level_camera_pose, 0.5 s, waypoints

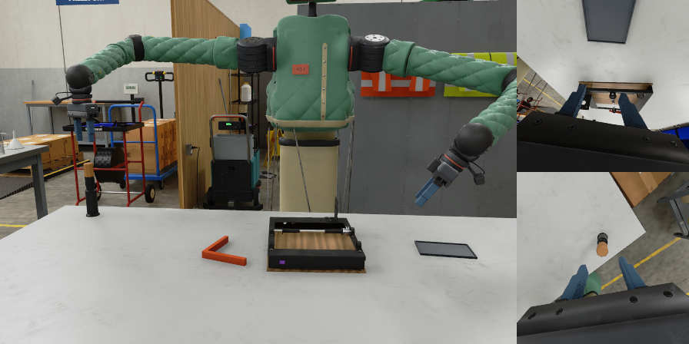R -608 192 1458, 0 100 -1, -84 0 54, 56. L 454 321 1127, -53 82 20, -36 -1 -93, 60. Camera 475, 0 21 98, 100 0 0
R348548615500600499416500554056 L613580532447582520464499407060

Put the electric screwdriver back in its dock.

done
